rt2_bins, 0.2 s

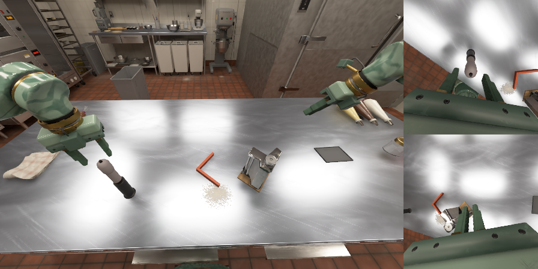R 564 -388 309, 34 32 -88, 34 -92 -21, 10. L 402 313 261, -1 -1 -100, 50 -87 1, 54. Base. Head 0 44. Camera 160 0 587, 72 0 -70, 0 -100 0

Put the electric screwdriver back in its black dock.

0 128 128 128 128 128 128 231 128 128 152 128 128 128 130 128 128 128 128 128
